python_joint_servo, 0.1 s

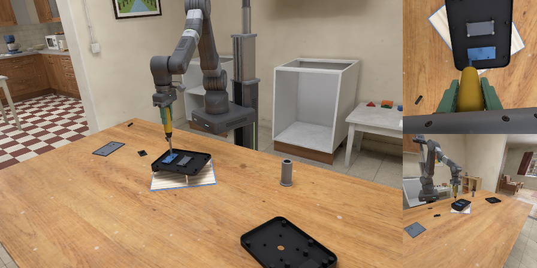R joints -40 35 80 -2 64 -82, 496 277 226, 2 -2 -100, 84 54 0, 34. Torso joints 449. Base. Camera 930 1305 630, -46 -79 -40, -85 53 -8
arm.servo_j([-0.704, 0.617, 1.403, -0.038, 1.125, -1.427])
arm.gripper.move(0.034)
torso.move(0.449)
base.move(0.000, 0.000, 0.000)

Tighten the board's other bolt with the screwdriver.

arm.servo_j([-0.701, 0.621, 1.410, -0.033, 1.114, -1.431])
arm.gripper.move(0.000)
